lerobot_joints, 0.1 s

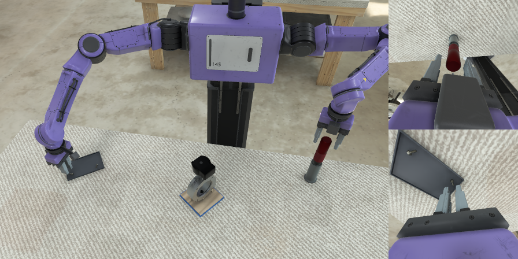R joints 103 68 37 63 -49 -67 105, 464 -622 40, -1 -5 -100, 98 -18 -1, 16. L joints 160 81 20 128 -52 -102 52, 385 334 218, -1 -1 -100, -34 -94 1, 56. Torso joints 759. Camera 1136 -6 1008, -69 -10 -72, -12 99 -3
{"right_j1.pos": 102.5, "right_j2.pos": 68.0, "right_j3.pos": 37.4, "right_j4.pos": 62.6, "right_j5.pos": -49.4, "right_j6.pos": -66.7, "right_j7.pos": 105.0, "right_grip.pos": 17, "left_j1.pos": 159.8, "left_j2.pos": 81.2, "left_j3.pos": 19.9, "left_j4.pos": 128.0, "left_j5.pos": -51.8, "left_j6.pos": -102.1, "left_j7.pos": 52.3, "left_grip.pos": 60, "t1.pos": 759.3}

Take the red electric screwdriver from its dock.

{"right_j1.pos": 101.8, "right_j2.pos": 67.7, "right_j3.pos": 37.5, "right_j4.pos": 62.2, "right_j5.pos": -49.1, "right_j6.pos": -66.2, "right_j7.pos": 104.6, "right_grip.pos": 17, "left_j1.pos": 151.2, "left_j2.pos": 82.1, "left_j3.pos": 21.5, "left_j4.pos": 128.0, "left_j5.pos": -60.1, "left_j6.pos": -95.6, "left_j7.pos": 50.0, "left_grip.pos": 60, "t1.pos": 762.5}
